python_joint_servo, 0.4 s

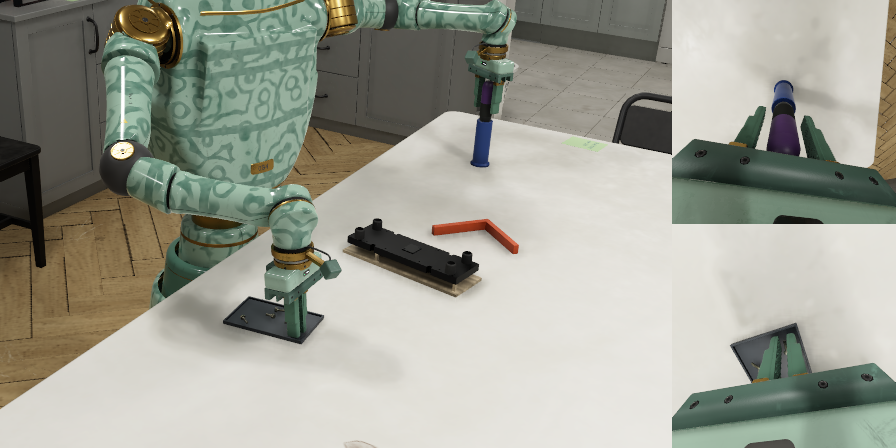R joints 64 36 -64 78 90 -99 47, 570 -249 16, 8 3 -100, 33 -94 0, 10. L joints 122 120 -106 103 119 -117 -77, 228 633 153, 0 0 -100, -99 17 0, 50. Torso joints 280. Base. Camera 1615 -1150 851, -66 62 -42, 67 74 5
right.servo_j([1.119, 0.626, -1.119, 1.358, 1.579, -1.723, 0.820])
right.gripper.move(0.010)
left.servo_j([2.122, 2.102, -1.855, 1.799, 2.082, -2.042, -1.341])
left.gripper.move(0.050)
torso.move(0.280)
base.move(0.000, 0.000, 0.000)

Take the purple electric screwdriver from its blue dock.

right.servo_j([1.119, 0.626, -1.119, 1.357, 1.578, -1.720, 0.818])
left.servo_j([2.128, 2.104, -1.875, 1.799, 2.064, -2.020, -1.351])
